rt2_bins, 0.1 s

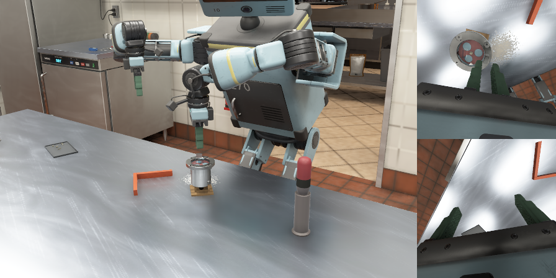R 399 -302 262, 0 0 -100, 64 77 0, 102. L 478 44 148, 1 0 -100, -71 -71 -1, 18. Base. Camera 1466 872 630, -73 -59 -34, -62 79 -3

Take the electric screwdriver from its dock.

0 128 128 128 128 128 128 20 128 128 129 128 128 128 213 128 128 128
